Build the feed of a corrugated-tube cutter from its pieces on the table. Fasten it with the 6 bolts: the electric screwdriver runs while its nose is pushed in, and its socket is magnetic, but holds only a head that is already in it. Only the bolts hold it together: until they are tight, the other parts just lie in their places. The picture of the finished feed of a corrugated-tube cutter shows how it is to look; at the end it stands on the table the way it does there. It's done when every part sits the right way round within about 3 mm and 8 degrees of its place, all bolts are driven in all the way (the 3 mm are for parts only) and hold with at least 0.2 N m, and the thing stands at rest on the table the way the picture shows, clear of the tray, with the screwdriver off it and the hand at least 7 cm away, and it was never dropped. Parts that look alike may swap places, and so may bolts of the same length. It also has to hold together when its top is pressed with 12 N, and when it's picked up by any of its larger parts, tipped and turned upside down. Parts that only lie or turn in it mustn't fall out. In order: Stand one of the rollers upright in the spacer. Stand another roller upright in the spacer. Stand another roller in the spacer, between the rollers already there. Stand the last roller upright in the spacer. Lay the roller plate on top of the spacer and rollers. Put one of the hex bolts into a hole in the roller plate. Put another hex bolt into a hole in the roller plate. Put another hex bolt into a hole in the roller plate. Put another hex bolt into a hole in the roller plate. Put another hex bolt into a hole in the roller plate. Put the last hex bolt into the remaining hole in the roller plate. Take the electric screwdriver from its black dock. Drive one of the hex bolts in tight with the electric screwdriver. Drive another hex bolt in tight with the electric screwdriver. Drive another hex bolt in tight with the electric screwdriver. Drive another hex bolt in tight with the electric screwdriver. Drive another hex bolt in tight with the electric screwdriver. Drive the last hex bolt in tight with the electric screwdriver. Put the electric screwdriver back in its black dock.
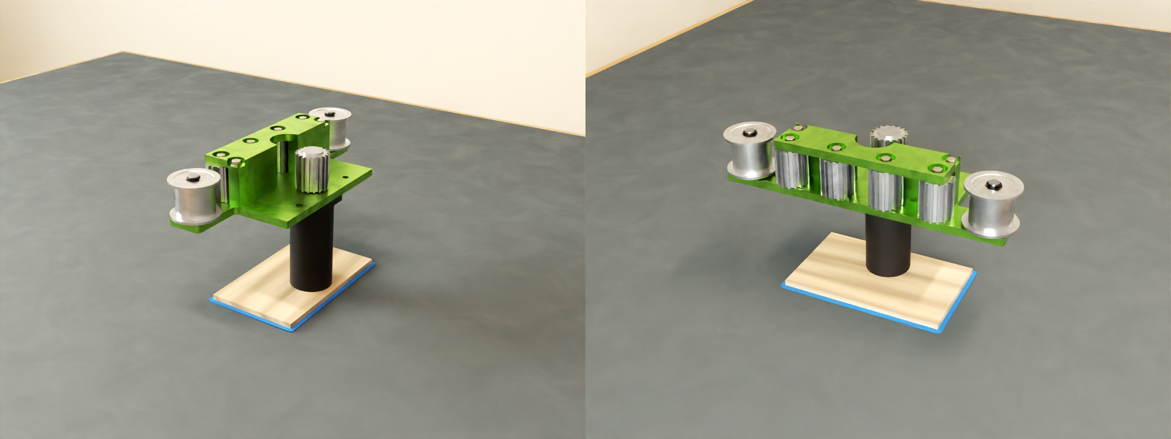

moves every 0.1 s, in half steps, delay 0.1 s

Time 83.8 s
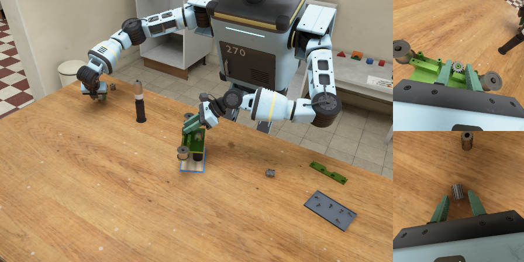C538 R387711582497583556600500506042e433637606 L493683488421561498497499600031e612649472

R501514498
R500506500
hold
hold
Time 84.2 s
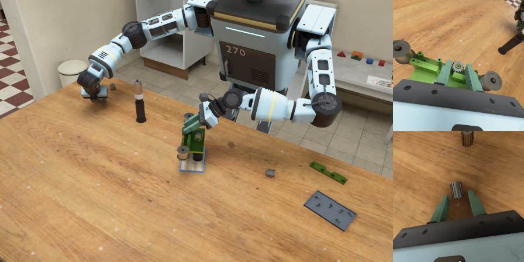C538 R387713581496582557600500506042e433638605 L493683488421561498497499600031e612649472

R500500500501500498460
R500500500501500498460
R500500500500500500466
hold
